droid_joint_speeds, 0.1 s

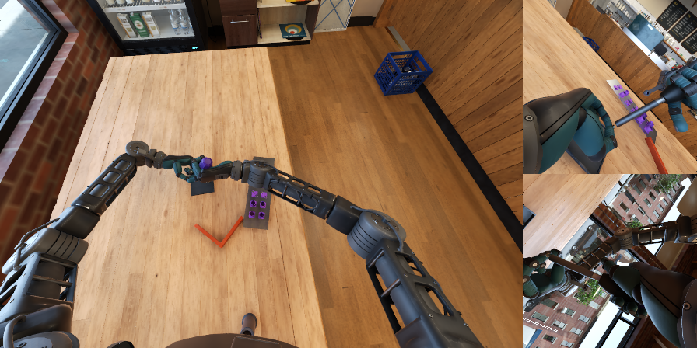R joints 52 8 -81 76 -2 33 -32, 475 263 213, 55 82 16, -84 53 15, 0, tips 66 95 79, 21 30 72, 5 27 64, -12 29 63. L joints 27 51 -37 69 125 -81 -13, 457 288 67, -62 -70 -35, -78 57 25, 0, tips 18 -39 106, 19 -51 107, 6 -44 66, -10 -42 59. Torso joints 324. Base. Head 7 66. Camera 219 7 706, 41 5 -91, 12 -99 0

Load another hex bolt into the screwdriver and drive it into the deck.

[0.08, 0.08, -0.03, 0.12, 0.09, -0.06, 0.00, 1.00, 0.000, 0.000, 0.000, 0.000, 0.000, 0.000, 0.000, 0.000, 0.000, 0.000, 0.000, 0.000, 0.00, 0.02, 0.01, 0.04, 0.01, 0.00, 0.03, 1.00, 0.000, 0.000, 0.000, 0.000, 0.000, 0.000, 0.000, 0.000, 0.000, 0.000, 0.000, 0.000, -0.013, 0.000, 0.000, 0.00, 0.00, 0.00]
